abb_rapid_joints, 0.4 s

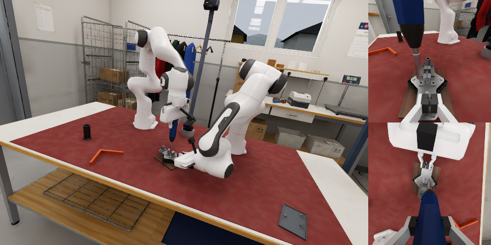R joints 39 5 7 127 0 47 -29, 438 25 235, 0 1 -100, 97 -26 0, 34. L joints -16 39 27 128 61 70 22, 444 97 80, -42 -88 -21, -90 43 0, 3. Camera 1262 304 576, -90 -25 -35, -31 94 13
T_ROB_R: MoveAbsJ [38.8,5.5,6.8,127.1,-0.5,47.2,-29.5], vmax, fine, tool0;
T_ROB_R: g_MoveTo 34.2;
T_ROB_L: MoveAbsJ [-15.8,39.0,26.6,127.7,61.1,69.8,22.3], vmax, fine, tool0;
T_ROB_L: g_MoveTo 3.2;

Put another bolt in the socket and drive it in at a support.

T_ROB_R: MoveAbsJ [38.9,5.9,6.9,127.6,-0.5,46.3,-29.2], vmax, fine, tool0;
T_ROB_R: g_MoveTo 24.2;
T_ROB_L: MoveAbsJ [-15.6,39.8,26.4,127.5,61.0,69.4,21.9], vmax, fine, tool0;
T_ROB_L: g_MoveTo 6.6;
